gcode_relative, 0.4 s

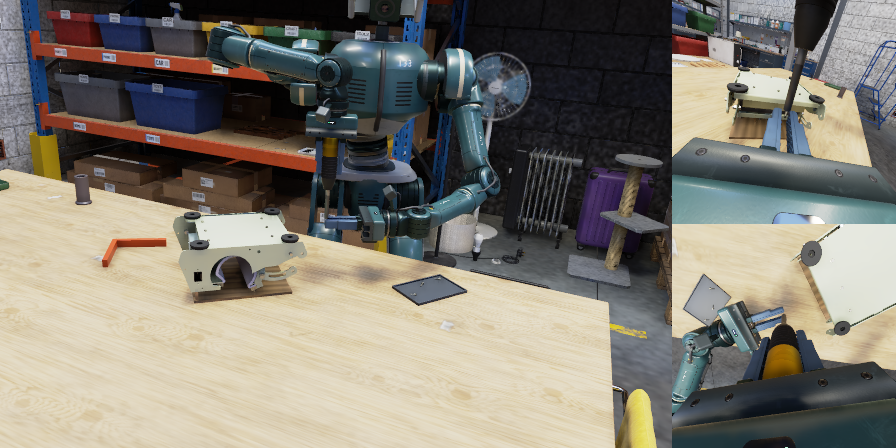R 463 -129 263, 0 0 -100, 0 -100 0, 35. L 464 -121 133, 8 -100 -2, -100 -8 0, 9. Base. Camera 1680 -133 579, -94 2 -35, 0 100 6

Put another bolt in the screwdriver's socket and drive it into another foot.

T1 G91 G1 X-4.1 Y-6.9 Z21.0 A0.0 B0.0 C0.0 S0.1
T2 G91 G1 X-0.3 Y5.9 Z0.3 A1.8 B-0.2 C0.0 S9.6
